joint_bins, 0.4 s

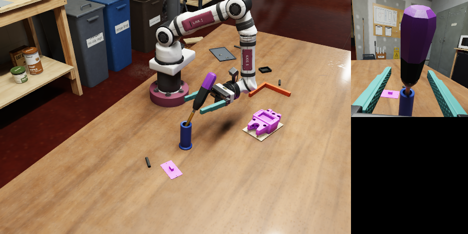R joints -3 56 116 -103 116 -46, 237 -205 927, -40 -92 2, -92 40 0, 76. Camera 630 -968 1528, -42 68 -61, 85 53 0

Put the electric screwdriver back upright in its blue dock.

116 116 125 130 142 108 242
